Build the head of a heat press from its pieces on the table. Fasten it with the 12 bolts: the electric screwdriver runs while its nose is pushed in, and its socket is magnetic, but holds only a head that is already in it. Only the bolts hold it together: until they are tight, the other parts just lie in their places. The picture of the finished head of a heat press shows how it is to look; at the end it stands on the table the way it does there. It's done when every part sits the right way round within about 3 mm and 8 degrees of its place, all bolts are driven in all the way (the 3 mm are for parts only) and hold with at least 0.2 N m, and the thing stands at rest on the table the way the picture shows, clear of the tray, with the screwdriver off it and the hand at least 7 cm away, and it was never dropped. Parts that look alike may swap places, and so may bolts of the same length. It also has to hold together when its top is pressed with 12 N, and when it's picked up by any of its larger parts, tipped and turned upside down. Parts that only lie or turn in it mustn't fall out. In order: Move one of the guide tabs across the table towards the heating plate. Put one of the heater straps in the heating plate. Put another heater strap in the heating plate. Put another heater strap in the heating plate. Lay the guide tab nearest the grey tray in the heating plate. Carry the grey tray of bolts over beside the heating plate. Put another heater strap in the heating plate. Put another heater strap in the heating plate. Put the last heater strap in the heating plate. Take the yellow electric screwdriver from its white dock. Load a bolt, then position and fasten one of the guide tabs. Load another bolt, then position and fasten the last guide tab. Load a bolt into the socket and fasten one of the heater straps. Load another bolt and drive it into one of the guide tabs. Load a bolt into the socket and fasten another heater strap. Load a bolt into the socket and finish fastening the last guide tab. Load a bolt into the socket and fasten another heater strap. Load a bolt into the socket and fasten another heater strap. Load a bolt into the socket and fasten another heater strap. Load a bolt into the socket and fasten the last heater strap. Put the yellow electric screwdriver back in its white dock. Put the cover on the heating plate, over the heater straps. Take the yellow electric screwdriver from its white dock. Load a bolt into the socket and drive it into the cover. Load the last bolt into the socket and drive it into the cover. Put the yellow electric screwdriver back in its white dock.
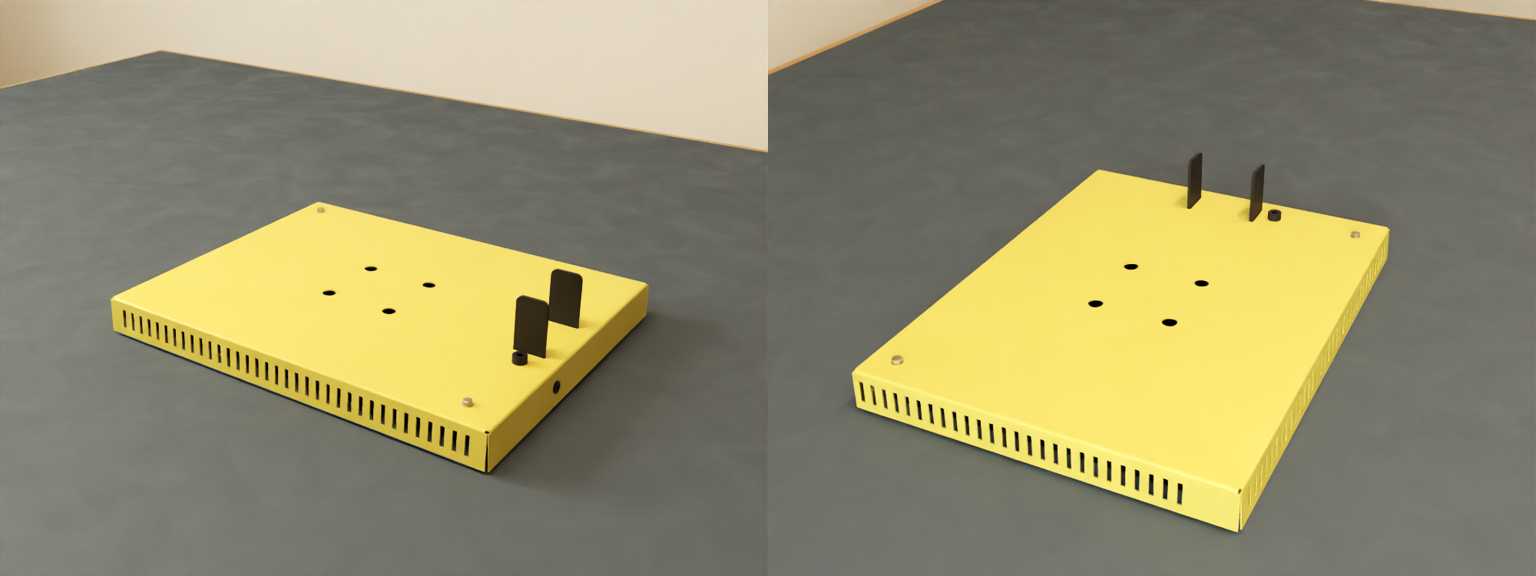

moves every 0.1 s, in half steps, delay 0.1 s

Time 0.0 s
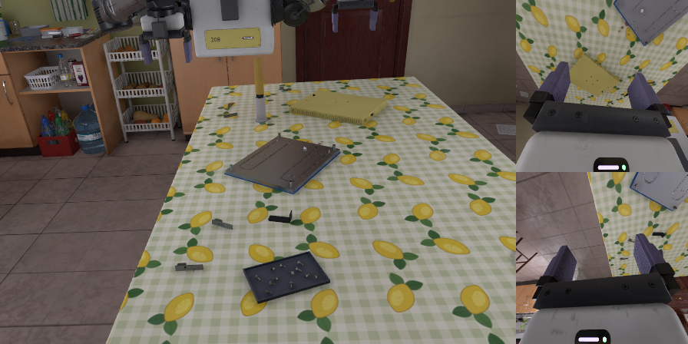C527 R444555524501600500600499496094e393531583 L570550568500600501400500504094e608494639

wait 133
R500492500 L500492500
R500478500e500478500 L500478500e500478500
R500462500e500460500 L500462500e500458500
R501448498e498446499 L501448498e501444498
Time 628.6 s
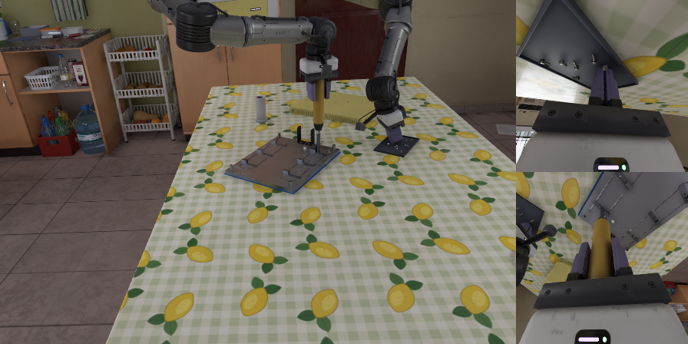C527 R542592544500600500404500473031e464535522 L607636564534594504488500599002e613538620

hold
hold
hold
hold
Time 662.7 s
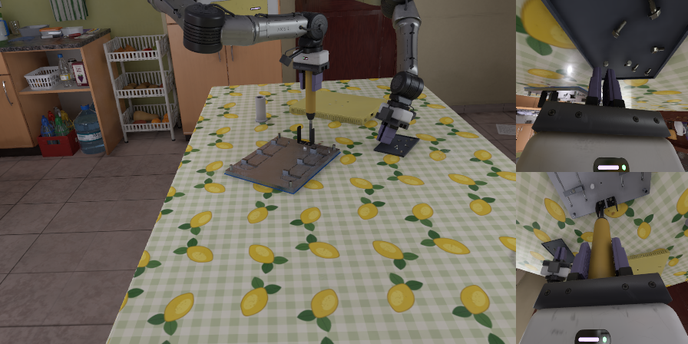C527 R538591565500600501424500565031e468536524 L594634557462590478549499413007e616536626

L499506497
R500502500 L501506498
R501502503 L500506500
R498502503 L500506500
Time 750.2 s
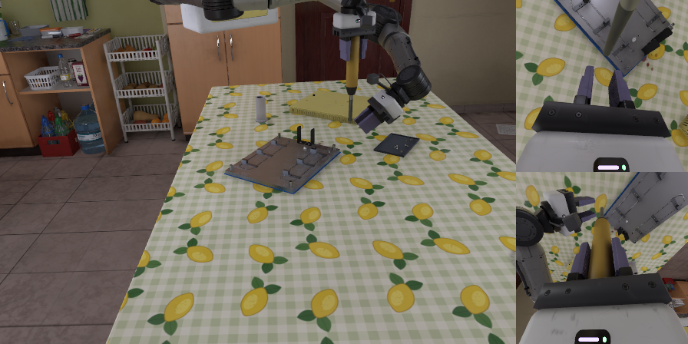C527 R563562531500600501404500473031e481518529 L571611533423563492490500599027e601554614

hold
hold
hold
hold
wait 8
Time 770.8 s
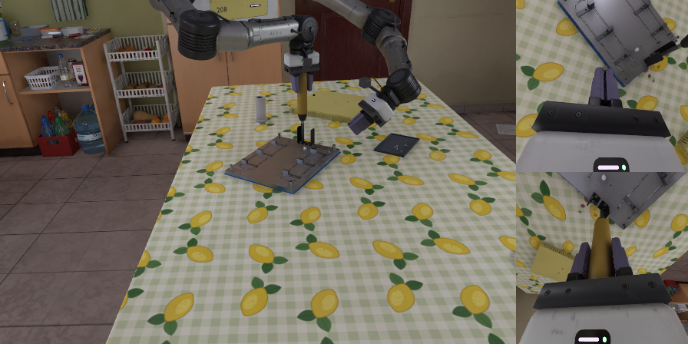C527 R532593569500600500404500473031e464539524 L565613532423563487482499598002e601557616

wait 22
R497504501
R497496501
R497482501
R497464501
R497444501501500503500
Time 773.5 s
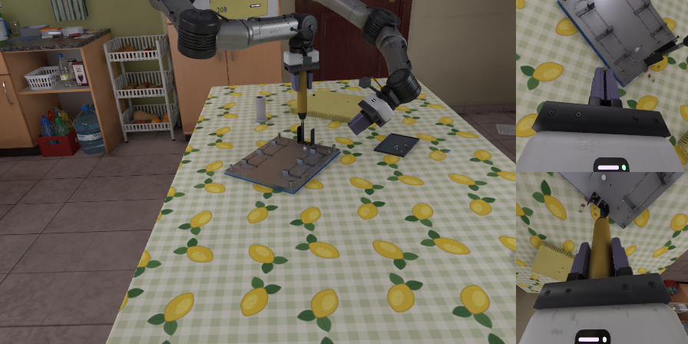C527 R532591569500600500404500473031e464539524 L565613532423563487482499598002e601557616

R500436500
R503442499
R505454496
R514466485
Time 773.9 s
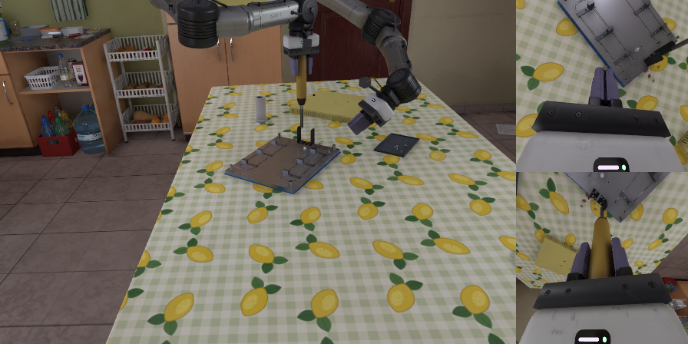C527 R532579569499600500404499473031e465532523 L565613532423563487482499598002e601557616

R525472471
R538470453
R550462437
R558456427
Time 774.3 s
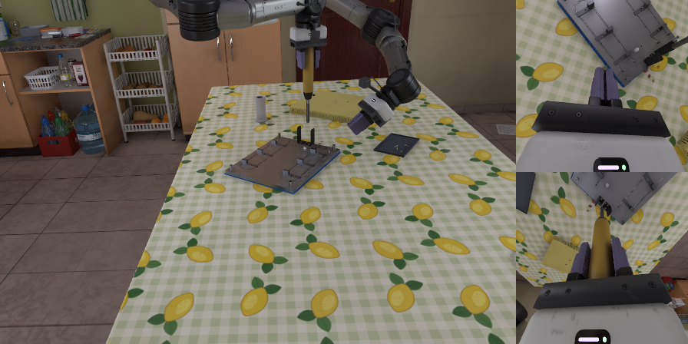C527 R538573562498600500404499473031e467528522 L565613532423563487482499598002e601557616

R562454425
R563454426
R564454424
R561460430
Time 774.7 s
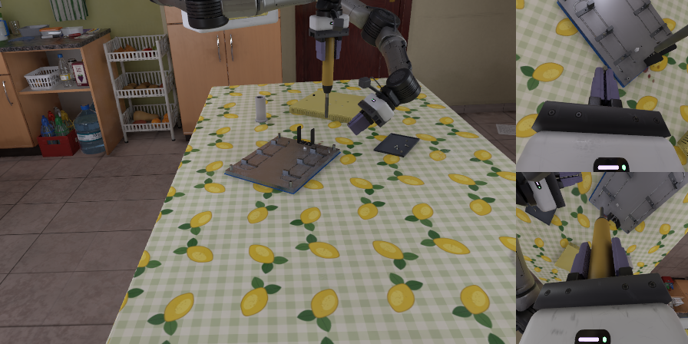C527 R549565548498600500404499473031e472522524 L565613532423563487482499598002e601557616

R553472436
R540488449
R527504463
R515514479
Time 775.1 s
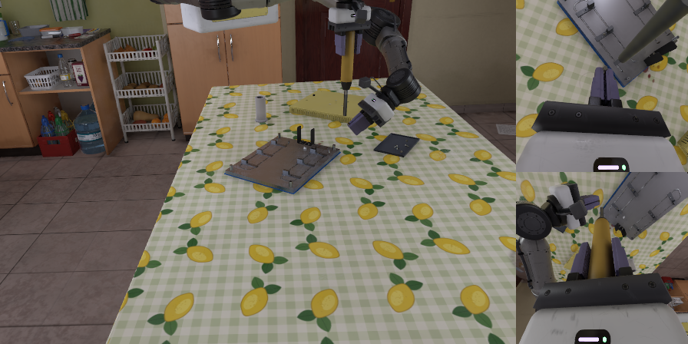C527 R560559534499600500404499473031e479518528 L565613532423563487482499598002e601557616

R506516490
R502510497
L500498500
hold
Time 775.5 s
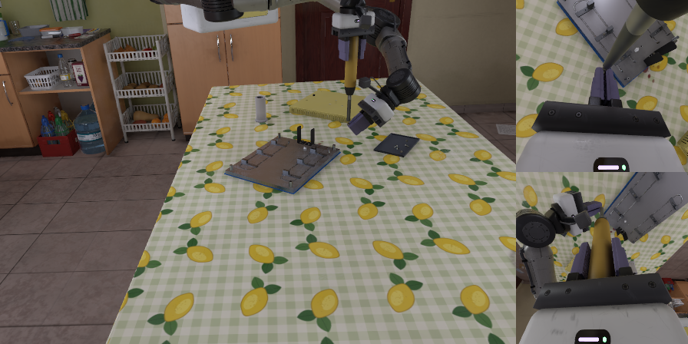C527 R562562532499600500404499473031e481519529 L565613532423563487482499598002e601557616

hold
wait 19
R501502498501500498500
R501506498
R499508497503500499500
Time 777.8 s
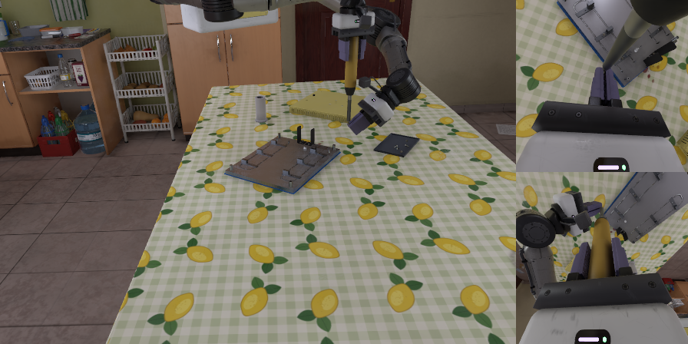C527 R562562532499600500404499473031e481519529 L565612532423563487482499598002e601557616

R499506497e498498499
R501502498500500500500
R501502498
hold
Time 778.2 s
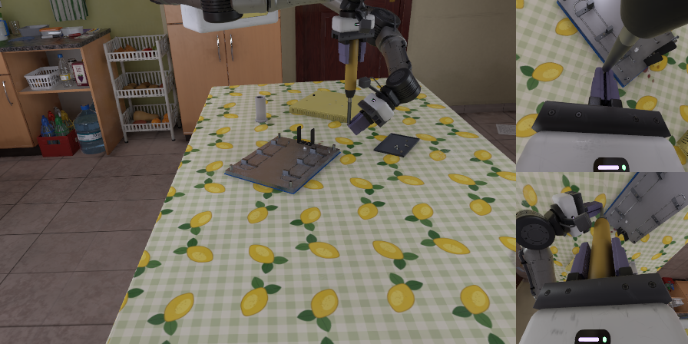C527 R562564532500600501404500473031e480520529 L565613532423563487482499598002e601557616

hold
L501498498499500502500
hold
hold
hold
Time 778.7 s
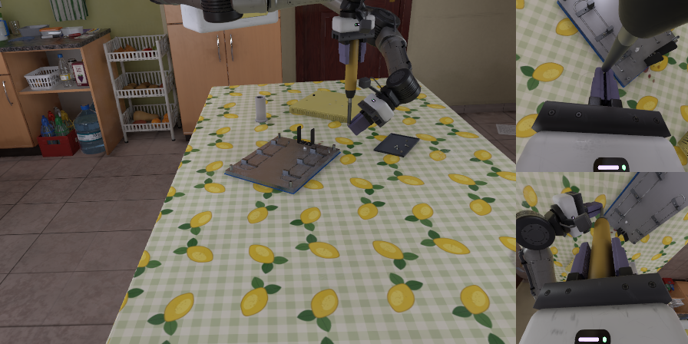C527 R562564531500600501404500473031e480520529 L565613532423562486482499598002e601557616

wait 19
R497498501
R496498502
R498498499
R507498492
R507498497
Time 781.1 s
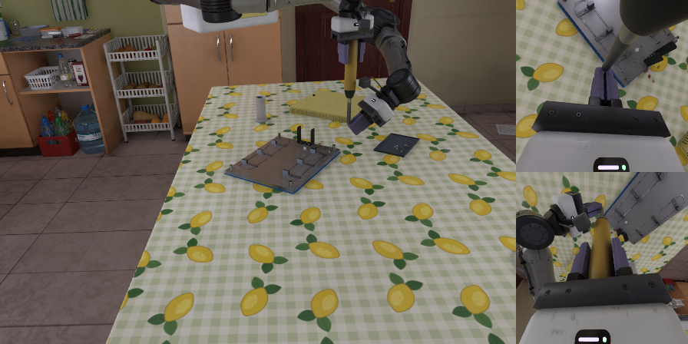C527 R561564532500600500404500473031e480520529 L565613532423562486482499598002e601557616

R500498507
hold
R498498499
R503498495503508499500
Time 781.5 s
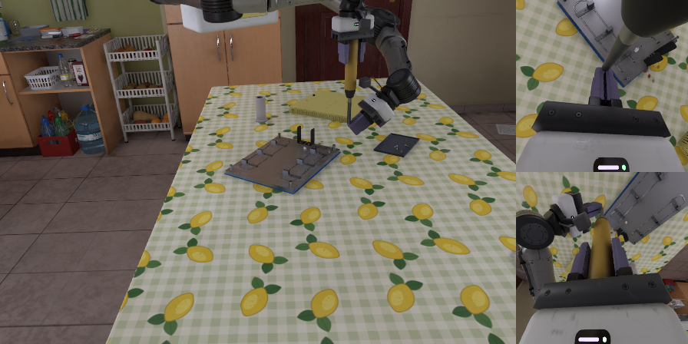C527 R562564532500600500404500473031e480520529 L565613532423562487482499598002e601557616

R502498497503518499500
R502498501500524500500
R500500500500526500500
R502498501500528500500
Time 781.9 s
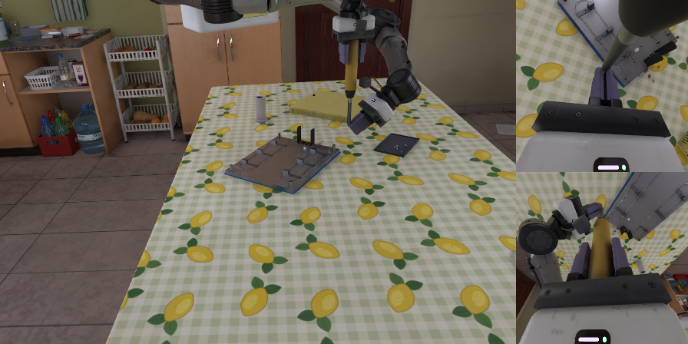C527 R562564531499600501401499486031e480520529 L565613532423562486482499598002e601557616

R500498500501528498500
R500498500501526498500
R500498500501526498500
R502498501500528500500
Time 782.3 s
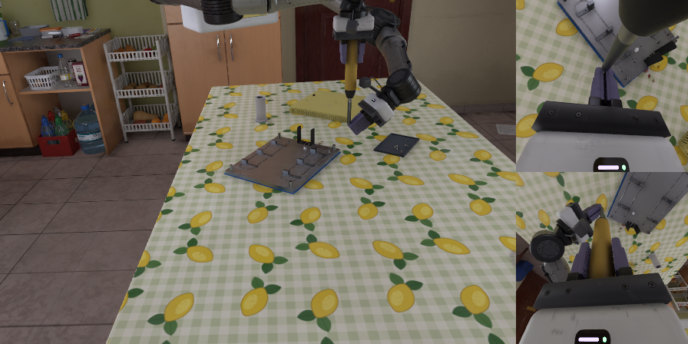C527 R562564531500600501400500505031e480521529 L565613532423562487482499598002e601557616

R502498501500528500500e500496500
R501500498501526498500
R501500498501526498500
R500500500500526500500 L500498500
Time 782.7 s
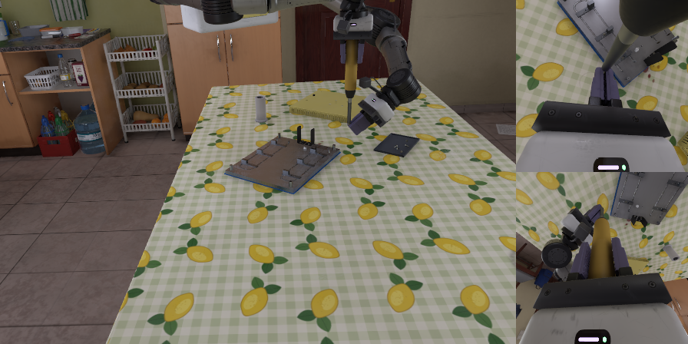C527 R562564532500600501403500525031e480520529 L565613532423562486482499598002e601557616

R502500501500526500500
R500500500501526498500
R500500500501528498500
R500500500500528500500
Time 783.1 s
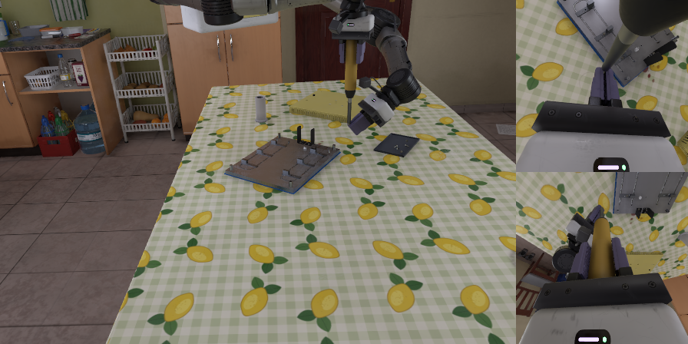C527 R562564532500600501410500543031e480521529 L565613532423562487482499598002e601557616

R502500501500526500500
R502500501500526500500
R500500500500526500500e498496499
R500500500501518498500 Le504494498
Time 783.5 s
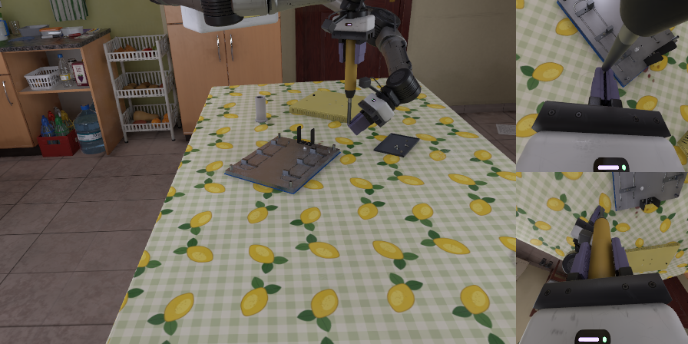C527 R562564532500600501420500560031e480522529 L565613532423562487482499598002e601557616

R500498500501508498500
hold
R500500500
hold
hold
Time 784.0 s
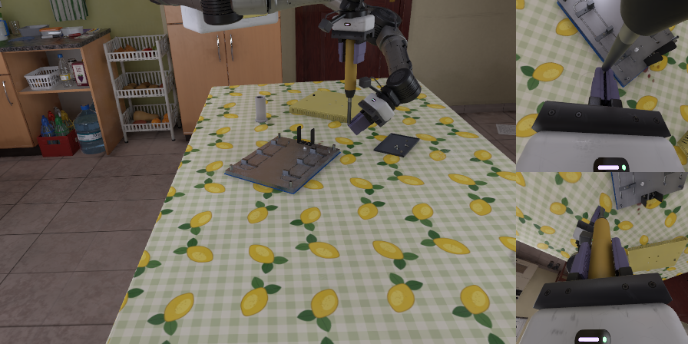C527 R562564532501600501424500565031e480521529 L565613532423562486482499598002e602556616

hold
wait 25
R504500500
R506500501
R503498499
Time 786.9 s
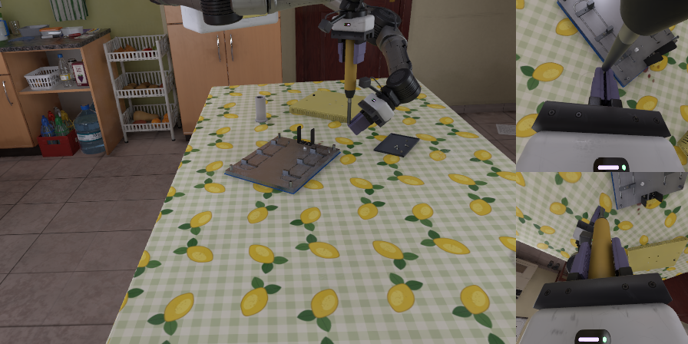C527 R562564532501600501424500565031e480521529 L565613532423562486482499598002e602556616

R493498496
R492498498
R501500505
R506500506
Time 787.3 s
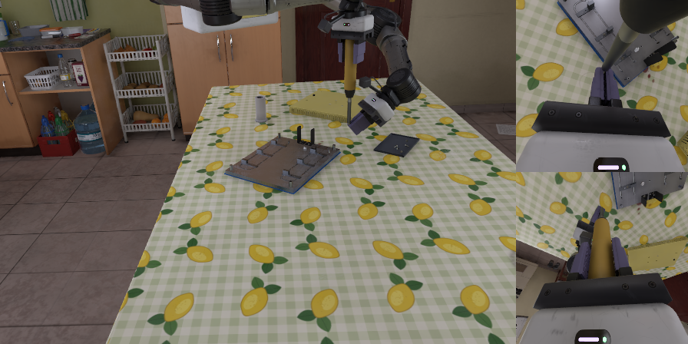C527 R561564532502600501424500565031e479521528 L565612532423562486482499598002e602556616

R504498500
R499498495503492499500
R498500496500482500500
R498500499500476500500
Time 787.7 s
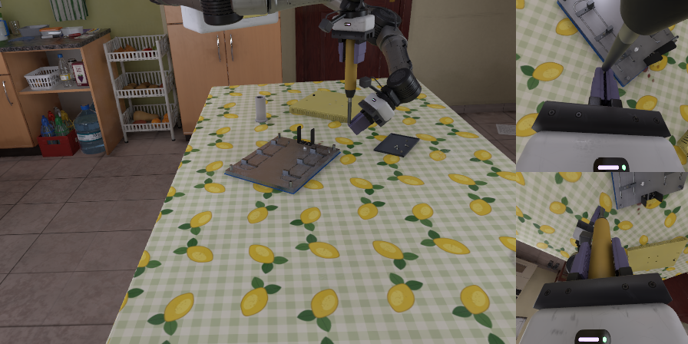C527 R562564532501600501422500563031e480521529 L565612532423562486482499598002e602556616

R502500501500474500500
R500500500500472500500
R500500500500472500500
R501500498500474500500
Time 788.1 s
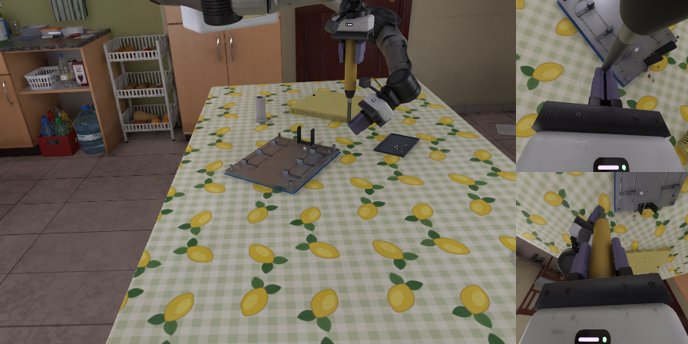C527 R561564532501600501412500548031e480521529 L565613532423562486482499598002e602556616

R501500498500474500500
R503500499500474500500
R501500498500474500500
R500500500500472500500
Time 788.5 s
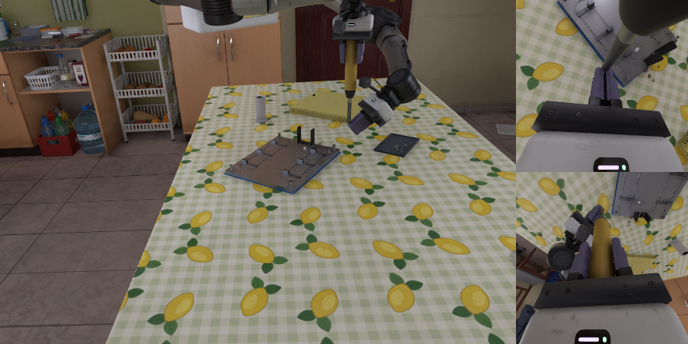C527 R562564532500600501405500532031e480521529 L565613532423562486482499598002e602556616

R500500500498472499500e498492499
R500500500498474499500
R501498498500474500500
R501500498501474498500
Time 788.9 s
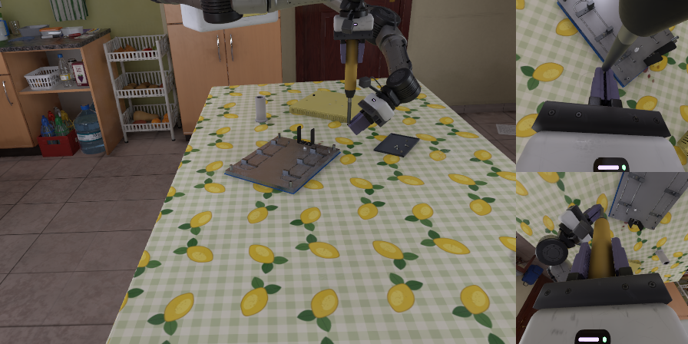C527 R562564532500600501401500510031e480520529 L565612532423562486482499598002e601556616

R500500500501474498500
R500498500500474500500
R502498501498472499500
R503496499500472500500
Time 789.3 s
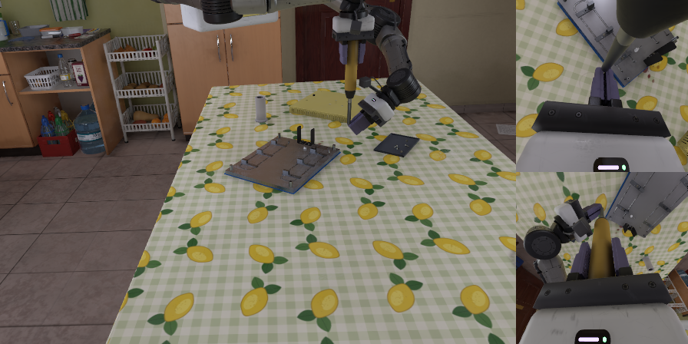C527 R562564531500600501400500491031e480520529 L565612532423562486482499598002e601556616

R501496498500474500500
R500498500501482498500
R500498500
R500498500500498500500
